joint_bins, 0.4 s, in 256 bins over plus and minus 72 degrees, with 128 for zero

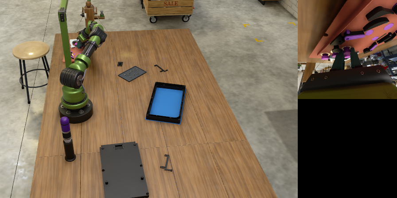R joints -59 71 48 55 -33 51 -66, 12 657 794, -42 42 -81, -70 -71 0, 22. Camera 143 -1389 1902, 13 78 -61, 99 -14 3

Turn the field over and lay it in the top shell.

135 114 129 144 131 126 135 0
